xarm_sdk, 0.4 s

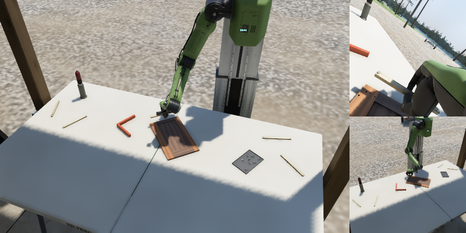R 192 -422 62, -19 -8 -98, -88 -43 21, 0, tips 18 36 106, 19 55 108, 6 44 64, -10 42 57. Base. Camera 1516 -159 1197, -75 -11 -65, -14 99 -1
arm.set_servo_cartesian([191.6, -421.9, 61.5, 168.0, 0.8, -63.9])
arm.set_gripper_position(0)
arm.move_thumb(18.3, 36.4, 105.9)
arm.move_index(18.7, 54.9, 107.8)
arm.move_middle(6.3, 44.4, 64.4)
arm.move_ring(-10.3, 42.1, 57.4)
base.move(0.0, 0.0, 0.0)

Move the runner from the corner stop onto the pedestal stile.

arm.set_servo_cartesian([191.1, -421.9, 25.6, 172.6, 0.1, -62.0])
arm.move_thumb(18.3, 39.9, 104.2)
arm.move_index(19.5, 51.6, 106.1)
arm.move_ring(-10.2, 41.3, 58.0)
base.move(0.1, 0.0, 0.0)
